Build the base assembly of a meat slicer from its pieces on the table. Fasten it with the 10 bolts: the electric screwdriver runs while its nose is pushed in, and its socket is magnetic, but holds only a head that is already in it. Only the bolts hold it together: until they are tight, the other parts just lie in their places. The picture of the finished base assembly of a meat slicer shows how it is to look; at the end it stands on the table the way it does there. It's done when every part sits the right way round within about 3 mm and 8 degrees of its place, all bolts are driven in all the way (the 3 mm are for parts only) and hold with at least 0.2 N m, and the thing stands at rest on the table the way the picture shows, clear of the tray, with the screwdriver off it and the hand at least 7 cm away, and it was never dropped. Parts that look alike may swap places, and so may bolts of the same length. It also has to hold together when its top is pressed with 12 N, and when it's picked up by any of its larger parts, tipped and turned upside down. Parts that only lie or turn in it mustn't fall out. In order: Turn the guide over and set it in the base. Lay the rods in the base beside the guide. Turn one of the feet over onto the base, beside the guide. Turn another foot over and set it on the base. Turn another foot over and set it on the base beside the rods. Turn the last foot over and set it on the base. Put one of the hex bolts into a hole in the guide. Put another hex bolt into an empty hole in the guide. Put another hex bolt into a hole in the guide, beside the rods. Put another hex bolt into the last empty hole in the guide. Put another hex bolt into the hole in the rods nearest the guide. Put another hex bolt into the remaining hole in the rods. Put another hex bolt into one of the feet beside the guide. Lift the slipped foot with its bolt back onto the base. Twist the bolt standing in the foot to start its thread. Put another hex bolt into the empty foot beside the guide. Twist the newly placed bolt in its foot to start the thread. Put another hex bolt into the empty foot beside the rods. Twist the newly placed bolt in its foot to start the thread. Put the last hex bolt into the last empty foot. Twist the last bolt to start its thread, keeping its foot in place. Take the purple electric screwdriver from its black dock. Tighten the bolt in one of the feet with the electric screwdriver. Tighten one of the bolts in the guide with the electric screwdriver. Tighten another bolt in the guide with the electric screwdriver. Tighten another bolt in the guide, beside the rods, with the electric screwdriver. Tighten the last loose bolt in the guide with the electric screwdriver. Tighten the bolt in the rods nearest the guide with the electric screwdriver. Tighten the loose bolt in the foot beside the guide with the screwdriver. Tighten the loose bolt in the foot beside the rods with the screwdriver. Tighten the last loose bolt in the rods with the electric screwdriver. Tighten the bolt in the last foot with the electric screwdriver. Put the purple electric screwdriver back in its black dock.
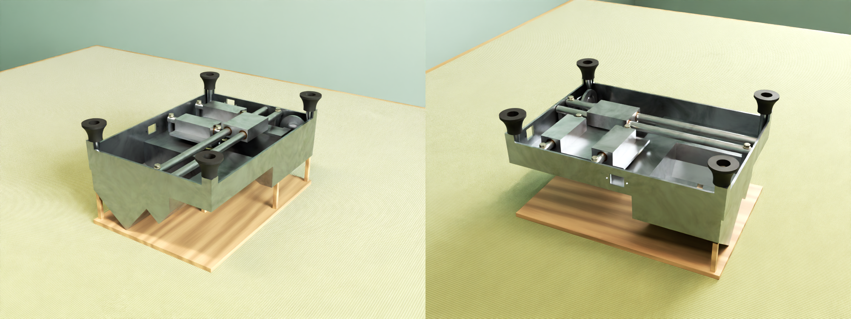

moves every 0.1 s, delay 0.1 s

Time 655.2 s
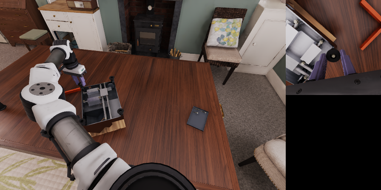C548 R410635393500600500404500529031e436569307 E511548

hold
R500500500
hold
hold
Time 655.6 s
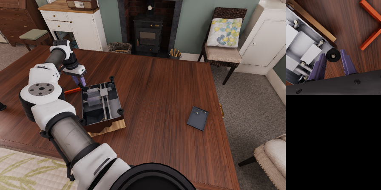C548 R410635393500600500404500529037e436569307 E511548

hold
R500497500
R500494500
R500493500
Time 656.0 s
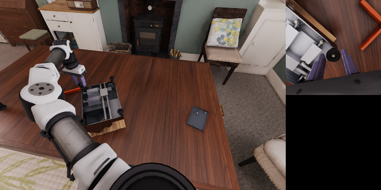C548 R410634393500600500404500529037e436568307 E511548

R500494500
R500496500
hold
hold
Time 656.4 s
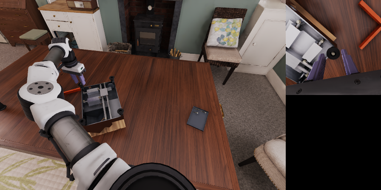C548 R410632393500600500404500529037e436567307 E511548

R500500500500500500463
hold
hold
hold
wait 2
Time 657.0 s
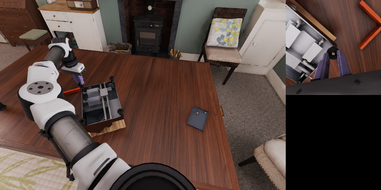C548 R410632393500600500404500529005e436567307 E511548

hold
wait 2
R500501500
R500502500
R500503500
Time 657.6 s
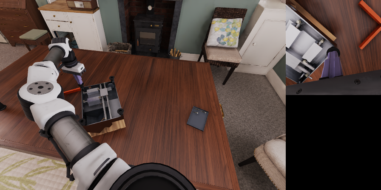C548 R410632393500600500404500529000e436568307 E511548

R500503500
R500503500
hold
hold
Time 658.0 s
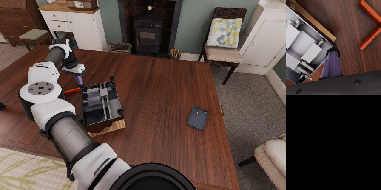C548 R410633393500600500404500529000e436568307 E511548

hold
hold
hold
hold
hold
hold
R500502500
hold
R500503500
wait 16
R500503500500502500500
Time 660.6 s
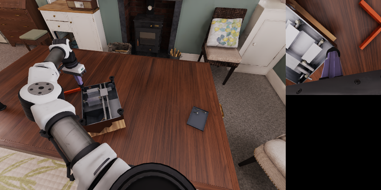C548 R410633393500600501404500529000e436568307 E511548

R500503500500511500500
R499503500500523500500
R499503500500537500500
R500503500500547500500
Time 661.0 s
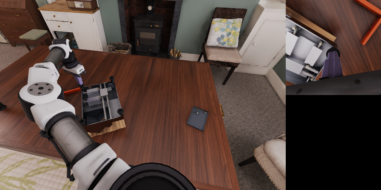C548 R410633393501600501418500557000e436569307 E511548

R500503500500552500500
R500503500500553500500
R499503500500553501500
R499503500500554501500
